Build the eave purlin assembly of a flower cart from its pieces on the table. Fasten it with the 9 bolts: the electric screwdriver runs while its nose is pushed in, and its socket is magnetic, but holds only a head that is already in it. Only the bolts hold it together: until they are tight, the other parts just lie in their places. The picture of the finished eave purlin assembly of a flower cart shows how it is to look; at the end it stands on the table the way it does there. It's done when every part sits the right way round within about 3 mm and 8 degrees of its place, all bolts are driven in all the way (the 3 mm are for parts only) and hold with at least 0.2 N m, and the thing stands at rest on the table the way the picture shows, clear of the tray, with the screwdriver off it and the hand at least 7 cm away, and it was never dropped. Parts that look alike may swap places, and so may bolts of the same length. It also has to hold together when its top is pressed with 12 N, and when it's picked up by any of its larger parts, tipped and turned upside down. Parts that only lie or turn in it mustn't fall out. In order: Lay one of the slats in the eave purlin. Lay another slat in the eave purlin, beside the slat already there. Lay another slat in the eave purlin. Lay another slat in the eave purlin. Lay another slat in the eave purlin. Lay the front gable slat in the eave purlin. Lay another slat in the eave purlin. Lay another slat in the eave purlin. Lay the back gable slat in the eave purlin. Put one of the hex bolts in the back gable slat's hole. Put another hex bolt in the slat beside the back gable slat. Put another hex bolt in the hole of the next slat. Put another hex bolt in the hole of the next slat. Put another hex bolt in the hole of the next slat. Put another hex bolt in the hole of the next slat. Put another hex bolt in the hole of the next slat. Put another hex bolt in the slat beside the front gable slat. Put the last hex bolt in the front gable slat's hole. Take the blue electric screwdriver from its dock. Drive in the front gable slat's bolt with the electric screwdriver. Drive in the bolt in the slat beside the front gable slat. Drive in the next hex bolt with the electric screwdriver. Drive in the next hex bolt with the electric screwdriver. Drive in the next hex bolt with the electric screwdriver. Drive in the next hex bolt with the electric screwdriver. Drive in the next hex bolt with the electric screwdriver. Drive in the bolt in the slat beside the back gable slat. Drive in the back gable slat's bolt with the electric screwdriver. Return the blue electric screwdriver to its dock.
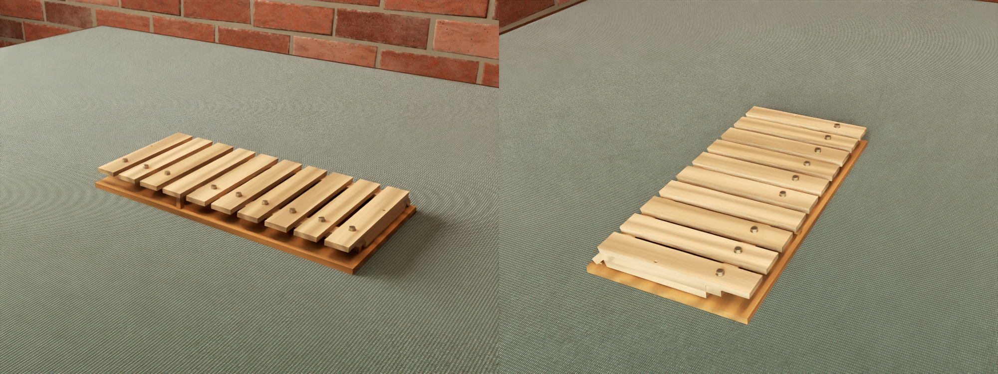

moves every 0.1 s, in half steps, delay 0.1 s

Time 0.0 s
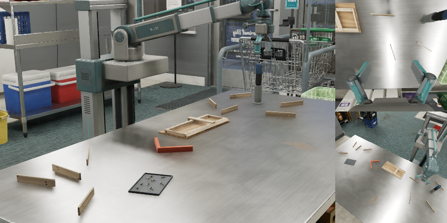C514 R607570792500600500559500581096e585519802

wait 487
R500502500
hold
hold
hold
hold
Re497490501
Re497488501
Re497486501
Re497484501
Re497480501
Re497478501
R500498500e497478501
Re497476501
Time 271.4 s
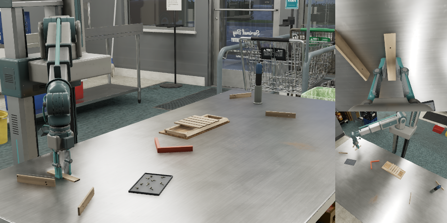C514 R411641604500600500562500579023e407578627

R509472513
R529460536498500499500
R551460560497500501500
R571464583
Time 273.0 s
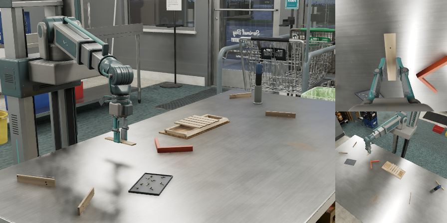C514 R455628657496600495562507578023e442566678

R590498608499500502500
R592498609499500502500
R592498609
R590498608499500502500
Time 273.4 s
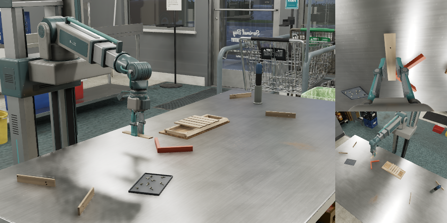C514 R470628674494600494562508578023e454565693

R589500610
R588502607497500501500
R588504607
R588502603497502501500
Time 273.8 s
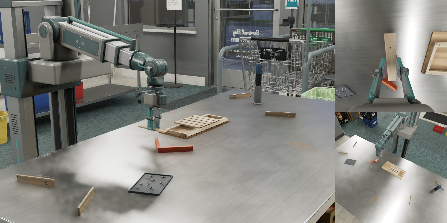C514 R484628692493599492562510578023e467565708

R591498602
R592496603499500502500
R594494608499500502500
R593498612499500502500
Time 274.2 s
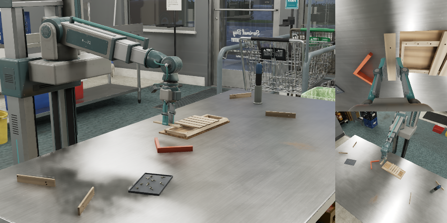C514 R499627708492599491562512577023e479565722

R590500613499500502500
R587502609499500502500
R585502608499500502500
R585500608
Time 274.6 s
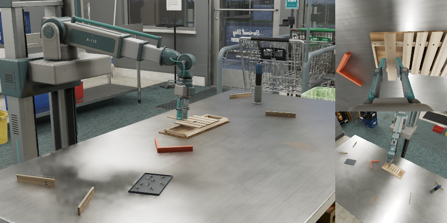C514 R513627726491599490562514577023e493566737

R584500610497502501500
R584502610
R584504607
R583508600499500502500
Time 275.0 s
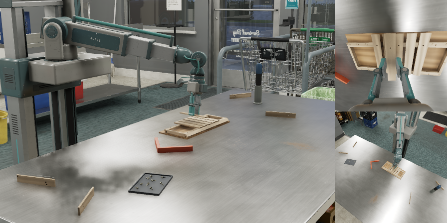C514 R527628744490599488563515576023e506566752

R578512591
R569514578499500502500
R559514562
R542514542
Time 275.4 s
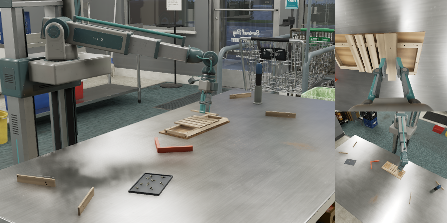C514 R539629758489599487563517576023e519568766

R526512524500500500500
R514510513
hold
hold
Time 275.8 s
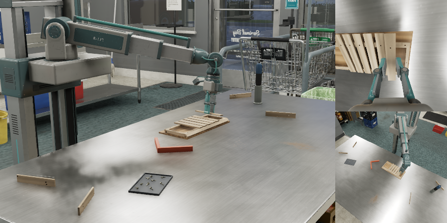C514 R544631763489599487563517576023e525570770

hold
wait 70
R500504500
R500510500
R502518501
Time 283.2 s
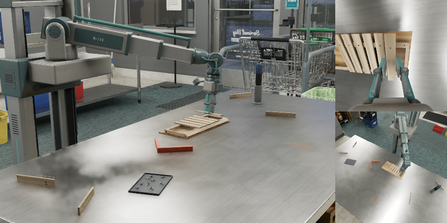C514 R544632763489599487563517576023e525570771

R502520501
R502518501
R502514501
R502510501
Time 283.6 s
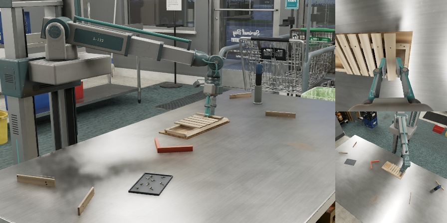C514 R544635763489599487563517576023e526573771

R499508502
hold
hold
R500502500
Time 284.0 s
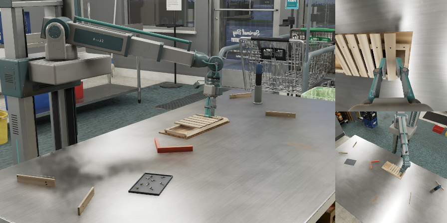C514 R544635763489599487563517576023e526574771

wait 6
R500502500500500500514
R500502500500500500506
hold
hold
hold
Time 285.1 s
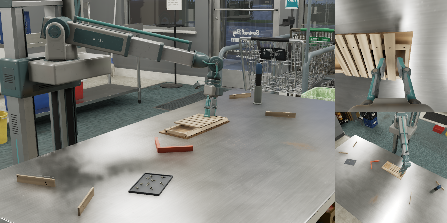C514 R544636763489599487563517576029e526574771

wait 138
R502496501
R505482503
R517464506500498500500
R545450513503496499500
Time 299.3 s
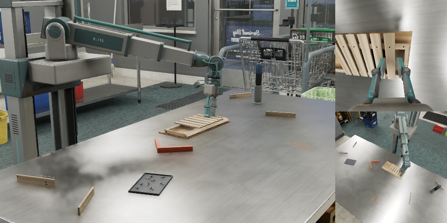C514 R545634763489599487563517576029e526573771

R575444519505492498500
R606450525506488496500
R622460528506486496505
R632468531506484496500
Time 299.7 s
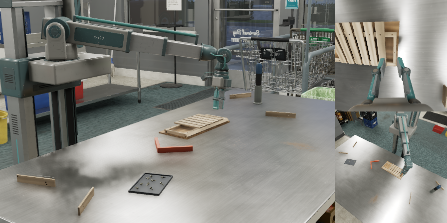C514 R556626766491599489559514579029e535566772

R635476532508484497500
R639484534509484495500
R640492532509484495500
R641500531507482495500
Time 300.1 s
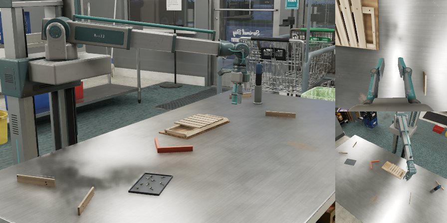C514 R578622771493600493552510585034e555563775

R639504530507482495500
R639506530507484495500
R636506531507484495500
R628510529507486495500
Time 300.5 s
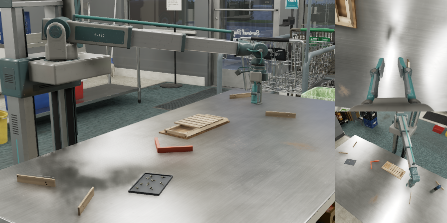C514 R601623776496600496544505590034e575563778

R613516528505486494500
R590520521504488495500
R567522517504492495500
R543520512
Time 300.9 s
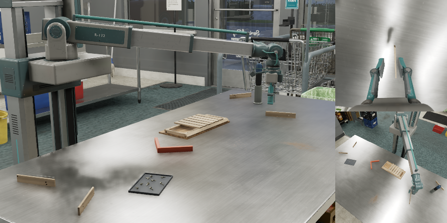C514 R618625780499600499537501593034e593565780

R525518508501498498500
hold
hold
hold
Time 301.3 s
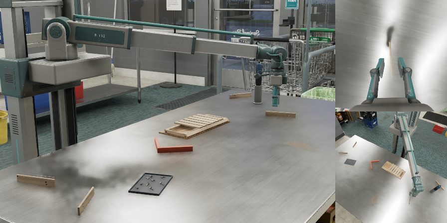C514 R623628782500600500536500593034e598568781

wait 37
R500502500500500500483
R508504497
R516510494
R522514491
R523520489
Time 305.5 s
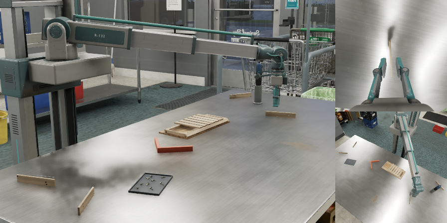C514 R624628781500600500536500593017e599568781

R523522489
R522522491
R516526494
R509530500
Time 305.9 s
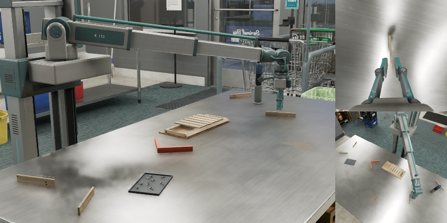C514 R627632780500600500536500593017e603571779

R503532504
R501530507
R503522508
R502514510
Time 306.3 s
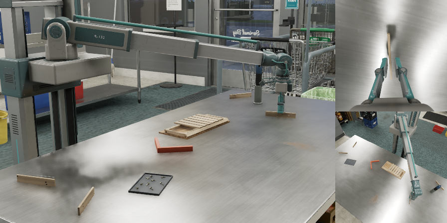C514 R629636780500600500536500593017e604576779

R504506511
R504502511
R504502506
hold
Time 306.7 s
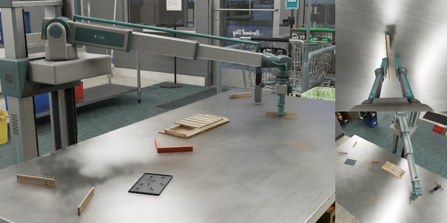C514 R629638781500600500536500593017e604577781

R500504500
R500504500500500500521
hold
hold
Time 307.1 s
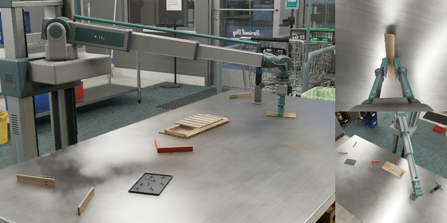C514 R629639782500600500536500593017e605578781

hold
hold
hold
hold
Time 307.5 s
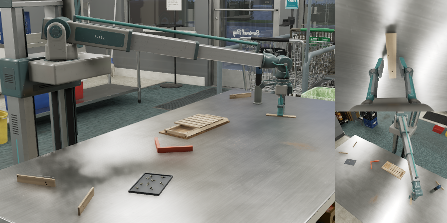C514 R629639782500600499536501593038e605578781

R500506500
R499510502
R501512503
R500510504
R501506503
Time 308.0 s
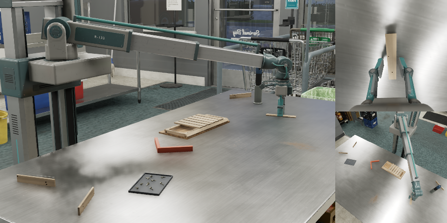C514 R629640782500600499536501593038e605579781

R501504503
R502502501500500500482
hold
hold
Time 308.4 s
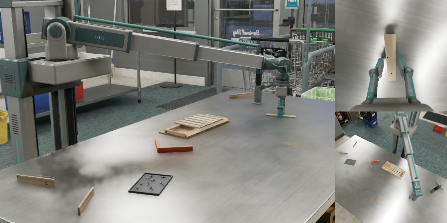C514 R629641782500600499536501593038e605580782

hold
hold
hold
R500500500500500500496
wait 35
R498494499500498500500
R497478496500494500500
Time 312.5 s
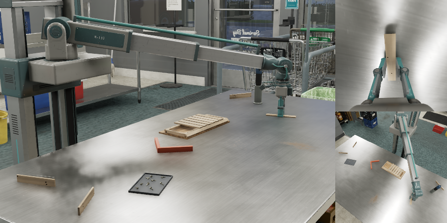C514 R629641782500600499536501593023e605580782

R487460494500484500500
R466450492499466502500
R444452491499446502500
R429462490498432504500
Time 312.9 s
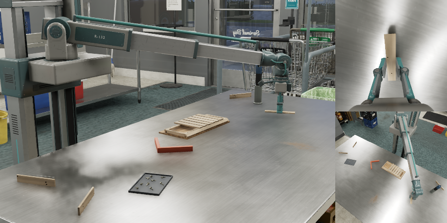C514 R627635782500600499525501597023e603575781

R423470489497422505500
R420478490497420505500
R420482490497418505500
R420486490497418505500
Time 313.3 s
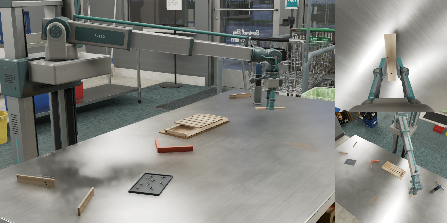C514 R614630780498600498484502599023e592570781

R419490487499418506500
R419492487498418508500
R420494486498418508500
R418494487500418509500
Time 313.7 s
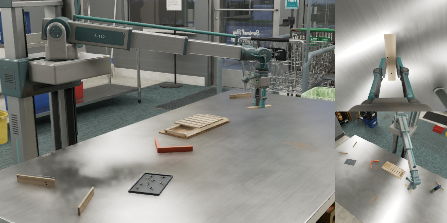C514 R601629778496600495442502581023e580568780

R418496487500418509500
R416496486500418509500
R416496486500418509500
R418498487502418510500
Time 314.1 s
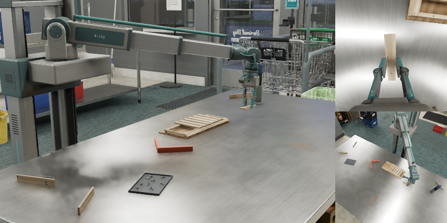C514 R588628776494600493412498547023e568568779

R418500487502418510500
R418502487504418511500
R418502487504418511500
R416502486503420512500
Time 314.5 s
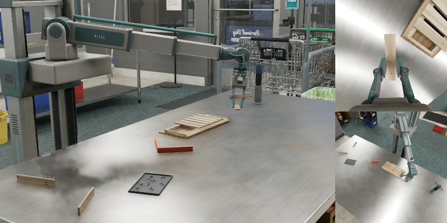C514 R575628774493599491400493503023e556567778

R418502487503420512500
R418504487503420512500
R422506487503420512500
R428510487504426511500
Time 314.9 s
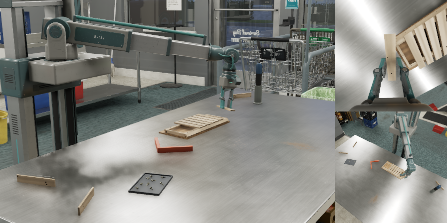C514 R561628771491599489410487459023e544568777

R439512488504436511500
R451516492505448509500
R461518494503460508500
R473516496502472505500
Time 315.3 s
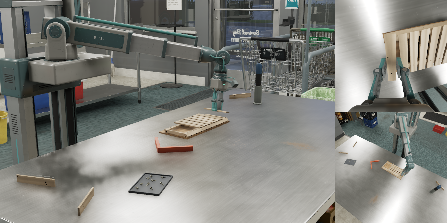C514 R552630770489599487430484430023e534569777

R483514498501484503500
hold
R498504499500496500500
R500500500
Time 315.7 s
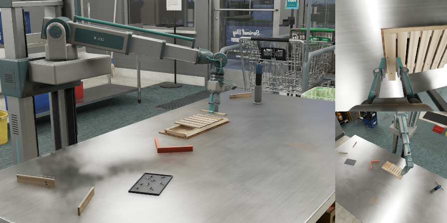C514 R549632769489599487437483424023e531571777

hold
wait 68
R500502500
R500506500
R501510498
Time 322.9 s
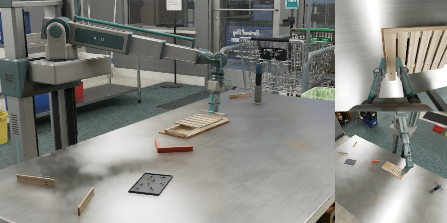C514 R549632769489598487438483423023e531571777

R501514498
R501514498
R501512498
R500510500
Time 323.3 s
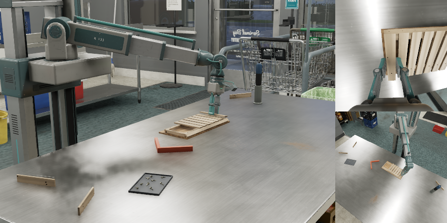C514 R549634769489599487438483423023e531573776

hold
hold
hold
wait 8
R500500500500500500514
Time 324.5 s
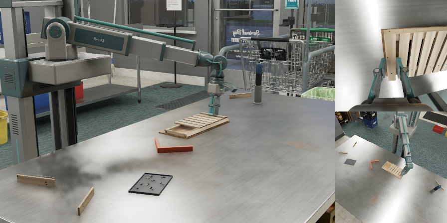C514 R549635769489599487438483423023e531574776

R500500500500500500506
hold
hold
hold
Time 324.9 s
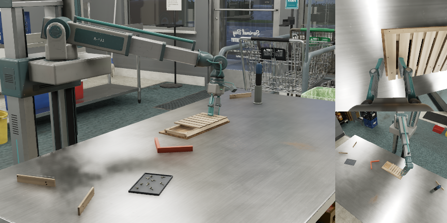C514 R549635769489599487438483423032e531574777

hold
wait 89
R497488496
R495472491500502500500
R485458466501506498500
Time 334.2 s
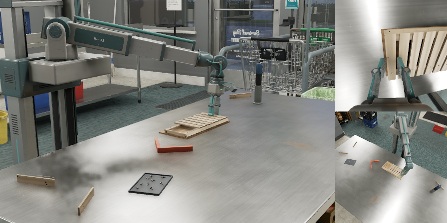C514 R549635769489598487438483423029e531574776

R471454437501510498500
R455460405502512496500
R443470388500514496500
R434482379500516496500
